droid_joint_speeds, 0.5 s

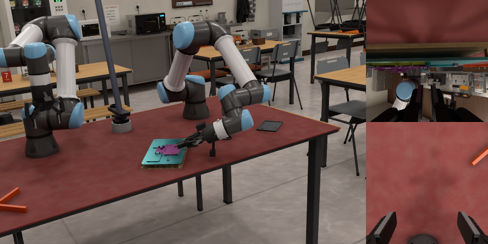R joints -27 -27 128 101 90 -28, 378 -437 986, 0 -1 -100, 0 -100 1, 81. L joints 5 42 86 74 37 29, 558 46 831, -56 -75 -36, 79 -61 2, 10. Camera 1955 -728 1427, -83 47 -30, 50 86 -6

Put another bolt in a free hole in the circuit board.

[0.00, 0.00, 0.00, 0.00, 0.00, 0.00, 0.05, -0.23, -0.17, -0.02, 0.15, 0.43, -0.67, 0.88]
